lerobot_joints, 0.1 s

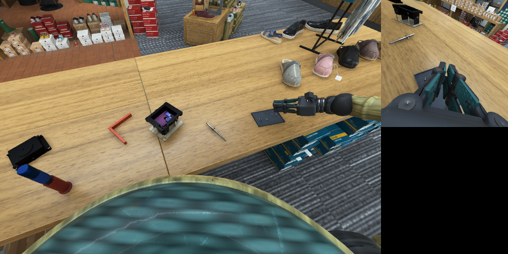R joints 139 72 12 109 2 -32 -107, 677 -388 94, 39 78 -49, 90 -44 0, 6. Torso joints 574. Base. Camera 123 3 653, 59 3 -81, 6 -100 0
{"j1.pos": 138.9, "j2.pos": 71.5, "j3.pos": 11.7, "j4.pos": 108.8, "j5.pos": 1.6, "j6.pos": -32.3, "j7.pos": -107.1, "grip.pos": 6, "t1.pos": 573.8, "forward.pos": 0.0, "left.pos": 0.0, "turn_left.pos": 0.0}

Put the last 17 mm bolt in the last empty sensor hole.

{"j1.pos": 139.8, "j2.pos": 71.4, "j3.pos": 11.2, "j4.pos": 108.9, "j5.pos": 1.4, "j6.pos": -32.6, "j7.pos": -106.5, "grip.pos": 6, "t1.pos": 573.7, "forward.pos": 0.0, "left.pos": 0.0, "turn_left.pos": 0.0}
